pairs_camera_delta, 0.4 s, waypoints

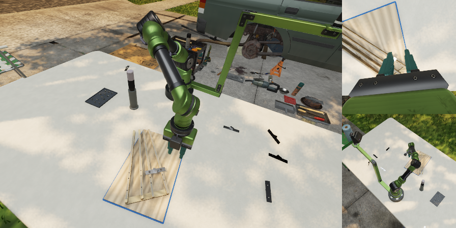R 20 133 543, -8 72 69, 92 31 -21, 32. Camera 562, 8 -72 -69

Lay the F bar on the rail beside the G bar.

position x=+132 y=-58 z=+68 rotation rx=-1.1 ry=+9.1 rz=+8.7
